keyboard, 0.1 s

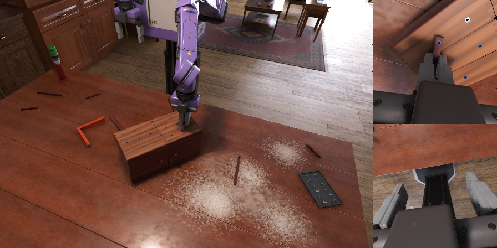R -236 443 1023, 0 100 0, -93 0 37, 94. L 11 612 660, 0 100 0, -97 0 26, 9. Base. Camera 785, 2 69 73, 100 -3 0

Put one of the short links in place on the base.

L> f2 x9
